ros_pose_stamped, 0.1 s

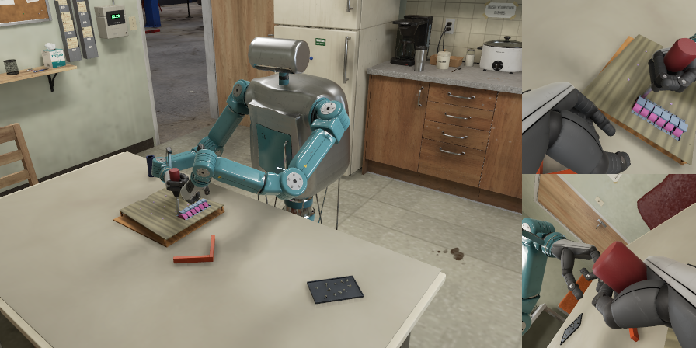R 480 -75 170, -50 87 -3, 87 49 -8, 0, tips 35 65 102, 20 39 67, 5 38 65. L 510 35 179, -66 -34 -68, -74 44 50, 14, tips 15 -26 124, 15 -68 125, 7 -44 74. Base. Camera 1224 1212 899, -58 -69 -43, -76 65 -3
right_pose: {position: {x: 0.4798, y: -0.0747, z: 0.1701}, orientation: {x: -0.384, y: -0.605, z: -0.324, w: 0.617}}
right_gripper: {position: 0.0000}
right_thumb: {thumb_x: 0.0346, thumb_y: 0.0654, thumb_z: 0.1017}
right_index: {index_x: 0.0202, index_y: 0.0385, index_z: 0.0667}
right_middle: {middle_x: 0.0054, middle_y: 0.0383, middle_z: 0.0654}
left_pose: {position: {x: 0.5102, y: 0.0348, z: 0.1785}, orientation: {x: 0.527, y: -0.749, z: -0.056, w: 0.399}}
left_gripper: {position: 0.0144}
left_thumb: {thumb_x: 0.0150, thumb_y: -0.0262, thumb_z: 0.1243}
left_index: {index_x: 0.0151, index_y: -0.0677, index_z: 0.1249}
left_middle: {middle_x: 0.0065, middle_y: -0.0436, middle_z: 0.0740}
base: {forward: 0.0000, left: 0.0000, turn_left: 0.000}

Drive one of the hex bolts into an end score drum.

right_pose: {position: {x: 0.4811, y: -0.0756, z: 0.1703}, orientation: {x: -0.383, y: -0.603, z: -0.326, w: 0.619}}
right_thumb: {thumb_x: 0.0339, thumb_y: 0.0677, thumb_z: 0.1002}
right_index: {index_x: 0.0221, index_y: 0.0475, index_z: 0.0576}
right_middle: {middle_x: 0.0055, middle_y: 0.0463, middle_z: 0.0585}
left_pose: {position: {x: 0.5103, y: 0.0348, z: 0.1785}, orientation: {x: 0.527, y: -0.749, z: -0.056, w: 0.399}}
left_gripper: {position: 0.0142}
left_thumb: {thumb_x: 0.0152, thumb_y: -0.0267, thumb_z: 0.1243}
left_index: {index_x: 0.0151, index_y: -0.0676, index_z: 0.1249}
left_middle: {middle_x: 0.0065, middle_y: -0.0436, middle_z: 0.0741}
